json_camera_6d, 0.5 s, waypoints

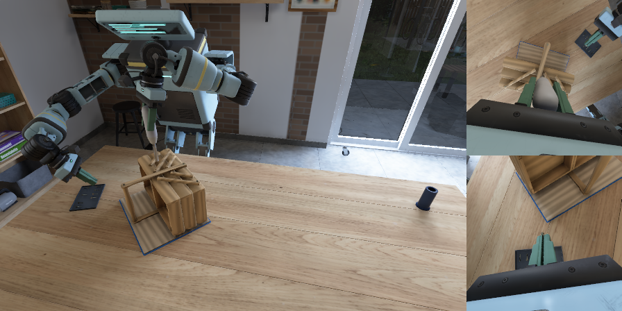R -536 98 962, 57 60 56, 26 52 -82, 2. L -267 -97 791, -21 90 39, -61 -43 67, 33. Base. Camera 1468, 0 -84 -54
{"right": {"position": [-0.536, 0.098, 0.962], "rotation": [0.781, -0.609, -0.141, 0.258, 0.519, -0.815], "gripper": 0.002}, "left": {"position": [-0.267, -0.097, 0.791], "rotation": [-0.769, 0.098, -0.632, -0.606, -0.428, 0.670], "gripper": 0.033}, "base": [0.000, 0.000, 0.000]}

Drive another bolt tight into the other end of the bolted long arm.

{"right": {"position": [-0.494, 0.048, 0.959], "rotation": [0.416, -0.825, -0.382, 0.278, 0.516, -0.811], "gripper": 0.004}, "left": {"position": [-0.400, -0.136, 0.837], "rotation": [-0.769, 0.100, -0.631, -0.606, -0.428, 0.671], "gripper": 0.000}, "base": [0.000, 0.000, 0.000]}
